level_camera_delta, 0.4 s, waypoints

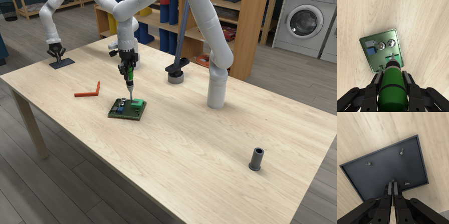R -765 799 1665, 0 100 0, -92 0 -40, 1. L -198 637 1146, -1 100 0, 41 1 91, 39. Camera 831, 0 61 80, 100 0 0

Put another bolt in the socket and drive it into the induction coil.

R538480453488496491499 L500506500500500500490
